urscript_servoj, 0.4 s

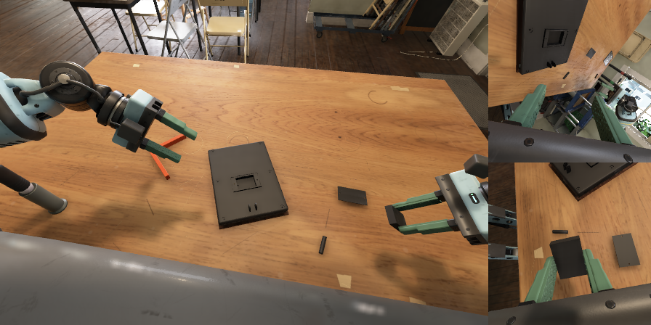R joints 127 82 -115 121 -60 56 -64, 380 -279 155, -2 62 -78, 100 0 -3, 37. L joints 102 68 -83 113 -51 54 -134, 446 186 214, -1 -81 -59, 31 -56 77, 64. Torso joints 416. Base. Head 9 54. Camera 181 11 553, 58 9 -81, 16 -99 0
servoj([2.2140, 1.4263, -2.0138, 2.1162, -1.0533, 0.9793, -1.1250]) # right
rq_move(169) # right
servoj([1.7801, 1.1890, -1.4418, 1.9762, -0.8899, 0.9348, -2.3391]) # left
rq_move(106) # left
set_torso([0.416])
set_base([0.000, 0.000, 0.0000])
set_head([0.1560, 0.9442])

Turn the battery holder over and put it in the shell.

servoj([2.0386, 1.2551, -1.9210, 2.0435, -0.6077, 0.7398, -1.2009]) # right
rq_move(255) # right
servoj([1.5671, 1.1190, -1.3418, 1.9240, -0.5725, 0.7874, -2.5452]) # left
set_torso([0.420])
set_base([0.000, 0.000, 0.0002])
